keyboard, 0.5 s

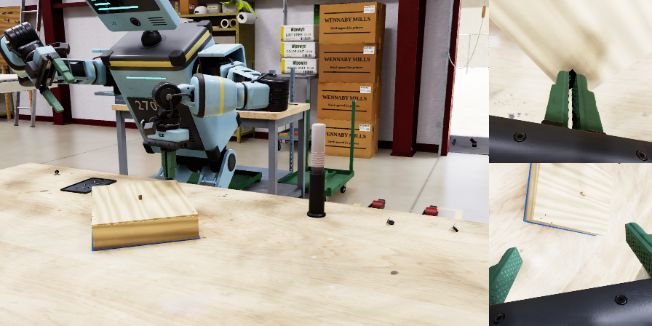R -483 109 1317, 61 70 -36, 49 -70 -53, 110. L -205 322 1289, 0 100 -1, -81 0 58, 6. Base. Camera 1168, 0 22 97, 100 1 0

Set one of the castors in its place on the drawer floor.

L> d7 f11 w7 x6
